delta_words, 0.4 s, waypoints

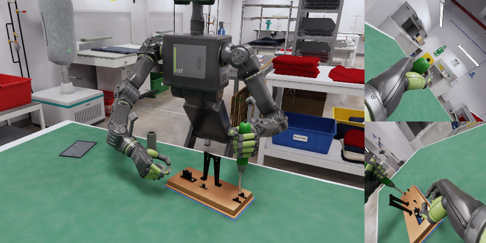R -28 474 821, 93 37 9, 5 13 -99, 4, tips 17 33 106, 18 61 108, 7 43 74, -10 40 66, -21 39 60. L 128 332 727, -85 -6 -52, -52 12 84, 0, tips 35 -63 103, 19 -36 70, 5 -34 70, -9 -31 65, -21 -30 63. Base. Camera 562, 0 36 93, 100 -1 0

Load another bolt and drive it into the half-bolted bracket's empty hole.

R up 1 tipaway 0 open 1t500500500i501500500m500500500r500499500l500500500 L left 1 down 2 cw 1t499497498i501492486m499489488r499488488l500490485 B500500500
